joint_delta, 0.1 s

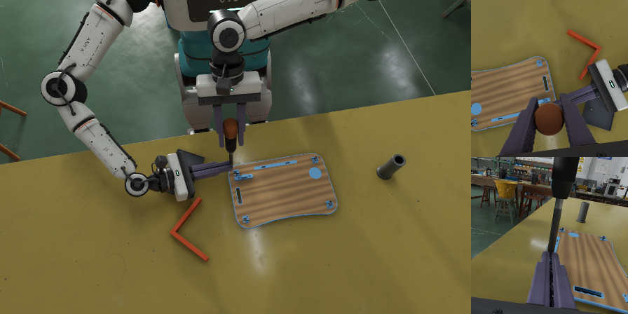R joints 62 44 -92 75 -18 62 -111, 448 -56 69, -17 96 -24, 98 17 0, 2. L joints 122 6 -104 96 -79 75 -96, 459 -45 244, 35 -3 -94, -7 -100 0, 35. Torso joints 310. Base. Camera 806 -93 871, -43 7 -90, 16 99 0

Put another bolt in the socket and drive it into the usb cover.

R499500500500501501499508 L500500501500501501499490 B500500500
